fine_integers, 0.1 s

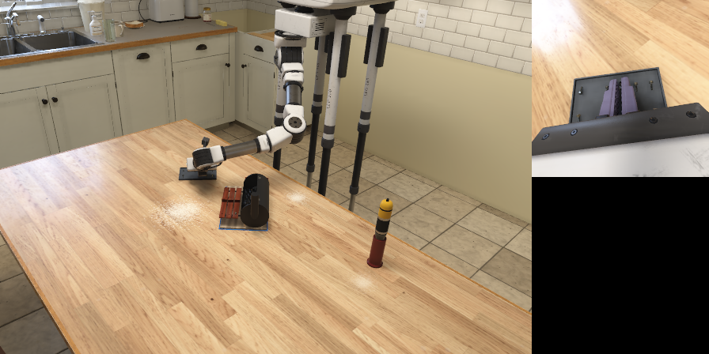R 686 -23 19, -41 -68 -61, -85 52 0, 6. Base. Camera 1571 1298 891, -60 -63 -50, -74 67 4
68555,-2268,1942,11214,-19938,5496,620,0,0,0

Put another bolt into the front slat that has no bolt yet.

68441,-1850,4269,11347,-20175,5370,385,1,0,0
